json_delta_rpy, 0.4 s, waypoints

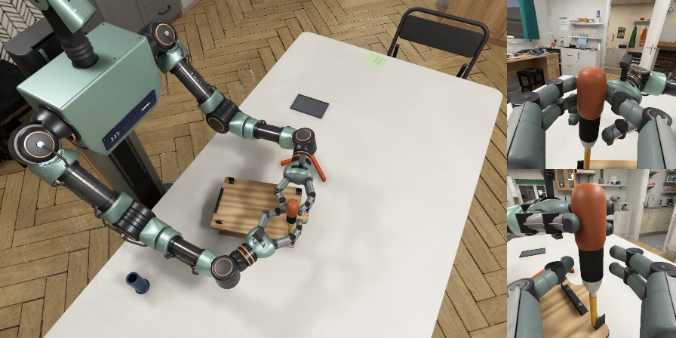R 668 4 210, 32 95 -1, 95 -32 2, 43, tips 0 -30 145, 12 29 146, -12 29 146. L 668 15 258, 30 -95 2, -95 -30 1, 27, tips 0 22 145, 12 -22 146, -12 -22 146. Base. Camera 828 -384 1088, -32 46 -83, 86 51 -5

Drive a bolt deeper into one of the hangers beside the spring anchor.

{"right": {"position": {"x": 0.2, "y": 0.2, "z": -1.2}, "grip": 0.23, "thumb": {"thumb_x": 0.0, "thumb_y": 7.0, "thumb_z": 0.0}, "index": {"index_x": 0.0, "index_y": -7.0, "index_z": 0.0}, "middle": {"middle_x": 0.0, "middle_y": -8.6, "middle_z": 0.0}}, "left": {"position": {"x": -0.8, "y": 0.3, "z": -2.1}, "rotation": {"roll": 0.2, "pitch": 0.0, "yaw": 0.0}, "grip": 0.10, "thumb": {"thumb_x": 0.0, "thumb_y": -32.3, "thumb_z": -15.7}, "index": {"index_x": 0.0, "index_y": 26.7, "index_z": -10.9}, "middle": {"middle_x": 0.0, "middle_y": 26.6, "middle_z": -11.7}}}
